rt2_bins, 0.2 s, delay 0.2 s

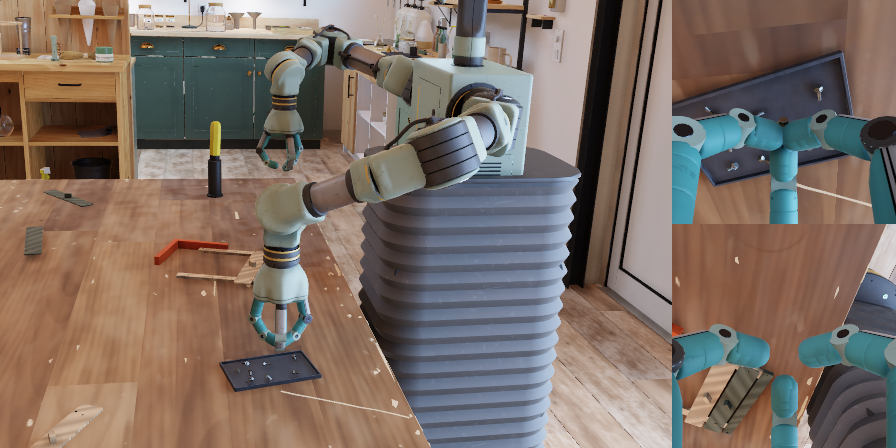R 374 -291 174, 0 0 -100, -96 29 0, 22, tips 0 -19 133, 17 9 133, -16 10 133. L 456 405 37, 0 0 -100, -91 -41 0, 0, tips 0 7 133, 7 -4 133, -7 -4 133. Base. Camera 601 1644 644, -18 -94 -30, -98 17 4

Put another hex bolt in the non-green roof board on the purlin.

0 128 128 128 128 128 128 216 128 128 128 128 128 128 128 128 128 125 98 129 128 128 124 255 128 128 128 128 128 128 128 128 128 128 128 128
